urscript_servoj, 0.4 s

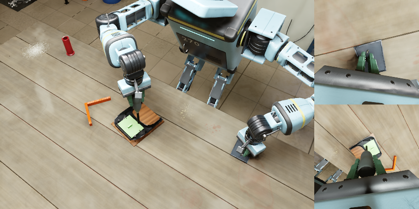R joints 126 13 -80 75 -87 103 2, 564 -44 248, 1 0 -100, 87 -49 0, 37. L joints 110 79 -100 119 78 -73 -166, 402 401 22, 1 0 -100, -46 -89 0, 10. Torso joints 373. Base. Camera 1036 376 1062, -49 -34 -80, -56 83 -1
servoj([2.1971, 0.2215, -1.3885, 1.3009, -1.5245, 1.7940, 0.0338]) # right
rq_move(169) # right
servoj([1.9132, 1.3792, -1.7461, 2.0720, 1.3649, -1.2821, -2.8929]) # left
rq_move(233) # left
set_torso([0.373])
set_base([0.000, 0.000, 0.0000])

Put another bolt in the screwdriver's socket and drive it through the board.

servoj([2.1985, 0.2213, -1.3876, 1.3008, -1.5236, 1.7954, 0.0340]) # right
rq_move(255) # right
servoj([1.9092, 1.3769, -1.7472, 2.0688, 1.3617, -1.2773, -2.8935]) # left
rq_move(232) # left
